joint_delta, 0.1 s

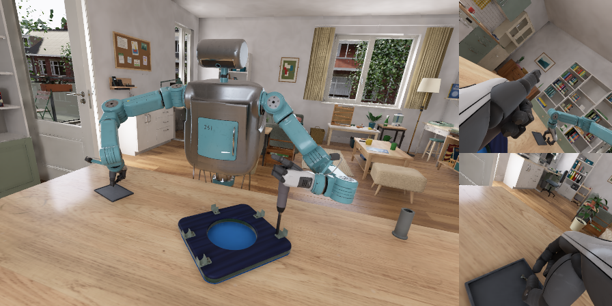R joints 78 51 -100 90 84 -104 -144, 373 -390 19, 2 -26 -97, -98 -21 3, 0, tips 18 35 107, 19 58 108, 7 43 74. L joints 25 45 -2 78 138 -90 6, 428 289 252, -50 -86 7, -86 50 -5, 0, tips 65 -96 80, 22 -33 63, 5 -30 62. Torso joints 272. Base. Camera 1108 356 497, -91 -27 -30, -31 95 7

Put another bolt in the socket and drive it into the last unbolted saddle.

R500499500499500499500499m500500500 L500498497493498497497500t500500500i500498498m500496495 B500500500
